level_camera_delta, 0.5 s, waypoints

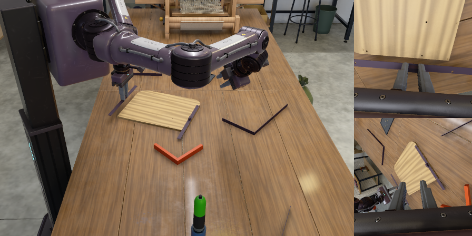R 162 639 1160, -36 70 61, 36 71 -61, 25. L -227 832 1374, 0 100 0, -34 0 -94, 17. Base. Camera 1655, 0 57 82, 100 0 0

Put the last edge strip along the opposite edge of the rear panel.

R500500500 L499528497500500500483
